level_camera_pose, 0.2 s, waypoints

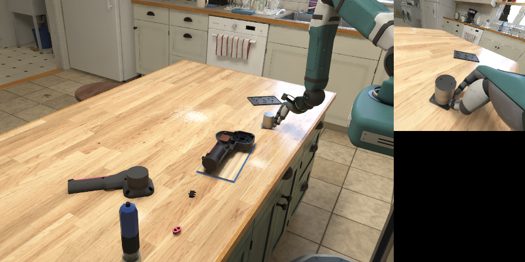R 359 631 1278, -45 89 8, 17 0 99, 9, tips 16 27 124, 16 58 124, 6 44 69. Base. Camera 653, 2 47 88, 100 -4 0
R590658570455589508517500599009t500500500i500500500m500500500 B500500500

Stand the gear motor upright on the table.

R593652569455589509519499598010t500502500i499505501m500500501
